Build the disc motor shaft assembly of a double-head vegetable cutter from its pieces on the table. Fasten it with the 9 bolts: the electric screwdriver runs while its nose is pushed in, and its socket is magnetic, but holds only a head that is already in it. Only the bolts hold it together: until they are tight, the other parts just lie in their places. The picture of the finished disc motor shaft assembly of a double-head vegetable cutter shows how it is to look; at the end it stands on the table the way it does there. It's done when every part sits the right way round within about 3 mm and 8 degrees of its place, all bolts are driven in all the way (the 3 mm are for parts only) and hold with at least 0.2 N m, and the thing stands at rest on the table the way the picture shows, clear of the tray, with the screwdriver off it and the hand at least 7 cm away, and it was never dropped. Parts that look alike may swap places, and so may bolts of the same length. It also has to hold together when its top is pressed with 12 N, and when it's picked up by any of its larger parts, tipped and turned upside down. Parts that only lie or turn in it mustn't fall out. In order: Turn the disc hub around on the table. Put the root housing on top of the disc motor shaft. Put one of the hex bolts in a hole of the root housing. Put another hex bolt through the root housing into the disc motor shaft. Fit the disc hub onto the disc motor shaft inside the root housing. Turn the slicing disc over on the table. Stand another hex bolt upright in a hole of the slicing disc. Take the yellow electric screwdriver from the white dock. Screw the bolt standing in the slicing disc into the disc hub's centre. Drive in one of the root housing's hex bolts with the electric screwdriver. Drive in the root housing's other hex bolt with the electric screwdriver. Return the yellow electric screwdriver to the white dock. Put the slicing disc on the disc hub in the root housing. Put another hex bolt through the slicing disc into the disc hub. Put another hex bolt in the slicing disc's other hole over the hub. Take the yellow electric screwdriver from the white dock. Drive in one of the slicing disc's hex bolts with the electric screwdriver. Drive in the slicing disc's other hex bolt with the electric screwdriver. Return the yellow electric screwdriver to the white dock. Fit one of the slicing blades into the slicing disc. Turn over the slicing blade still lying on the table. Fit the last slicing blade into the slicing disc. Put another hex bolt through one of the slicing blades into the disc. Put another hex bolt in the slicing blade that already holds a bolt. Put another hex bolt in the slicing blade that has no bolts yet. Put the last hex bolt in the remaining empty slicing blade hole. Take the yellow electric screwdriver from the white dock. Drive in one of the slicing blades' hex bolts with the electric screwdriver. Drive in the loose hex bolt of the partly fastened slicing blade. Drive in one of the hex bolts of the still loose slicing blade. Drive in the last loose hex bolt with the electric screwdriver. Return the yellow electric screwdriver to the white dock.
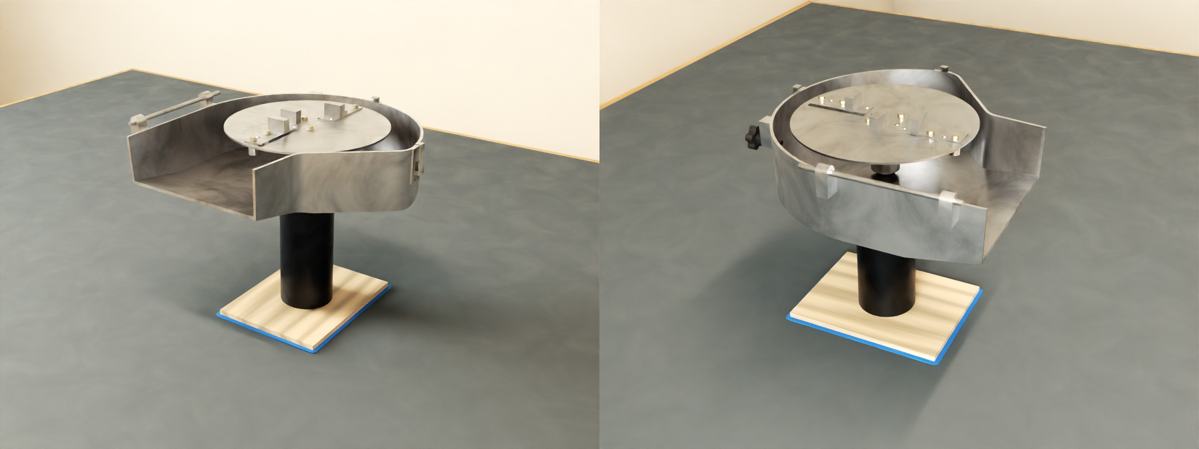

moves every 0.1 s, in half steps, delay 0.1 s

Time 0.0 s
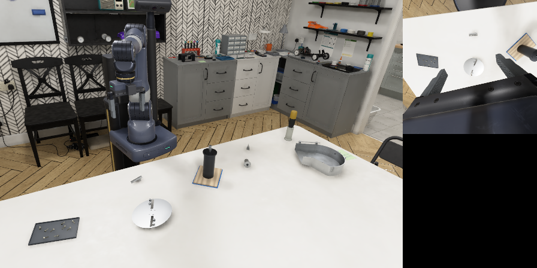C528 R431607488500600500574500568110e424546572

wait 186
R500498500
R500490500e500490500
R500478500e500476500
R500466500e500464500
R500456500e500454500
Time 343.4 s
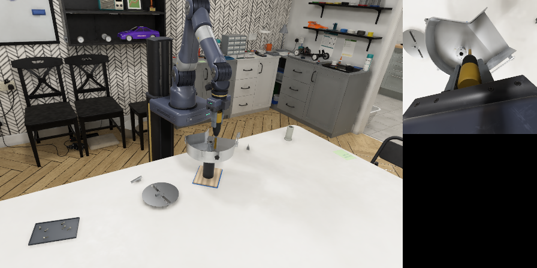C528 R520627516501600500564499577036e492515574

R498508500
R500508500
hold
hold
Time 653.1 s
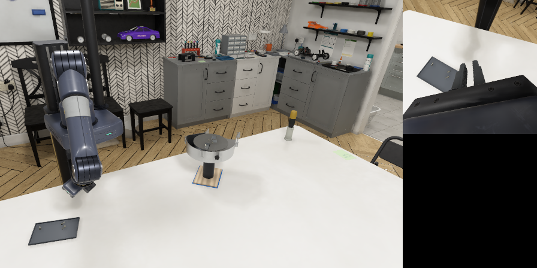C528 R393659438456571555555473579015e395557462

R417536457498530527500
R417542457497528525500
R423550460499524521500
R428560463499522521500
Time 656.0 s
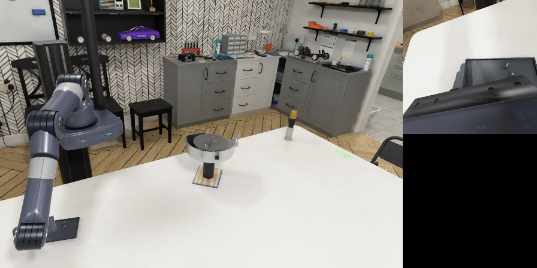C528 R363688422458557570585499552012e376602445

R501506504
R500506502
R498506502
R498504502
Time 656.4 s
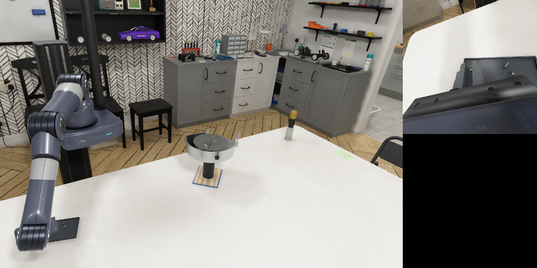C528 R363690422457557570585500552012e377603446

R500504502
R500502502
R500502502
R498504500
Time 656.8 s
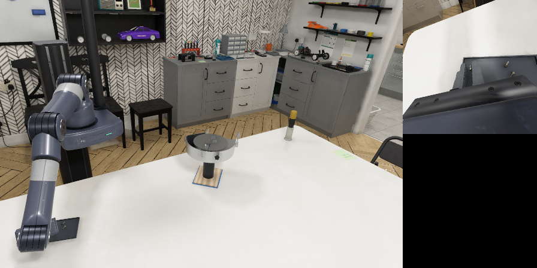C528 R363691422457557570585500553012e377604446

R498498502
hold
hold
hold
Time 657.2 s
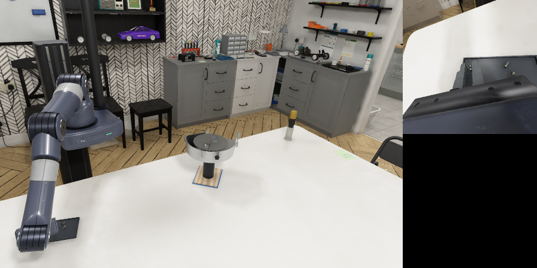C528 R363691423457557570585500553012e377604446

R500498500
hold
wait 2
R498500502500500500488
hold
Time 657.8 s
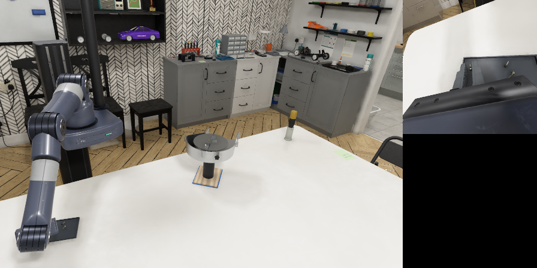C528 R363691422457557570585500553012e377604446

hold
hold
hold
R500498502
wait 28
R498490502500500498500
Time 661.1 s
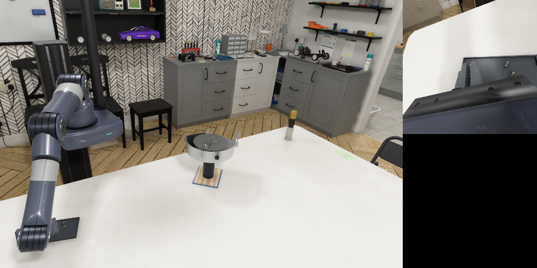C528 R363691422457557570585500552006e377604446

R500470502
R507448505501496494500
R519432512502488489500
R535422521503482485500
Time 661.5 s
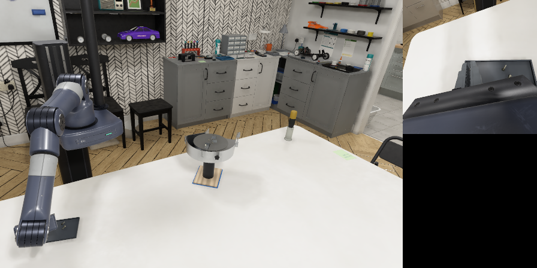C528 R364685423457558569584498554006e377597446

R554424531502480483500
R568430536503476479500
R575438541505474476500
R577446540504472474500
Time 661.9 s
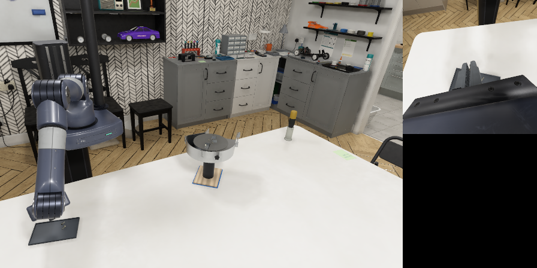C528 R375669428455563563574486566006e385575451

R581452541504468472500
R583458543504468470500
R588464544506466470500
R588468544505464468500
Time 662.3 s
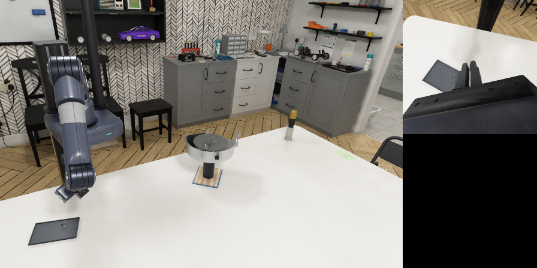C528 R393659437454570554551471581006e394559461

R586468546505464466500
R585468549505462466500
R586472546507462466500
R590474543506462464500
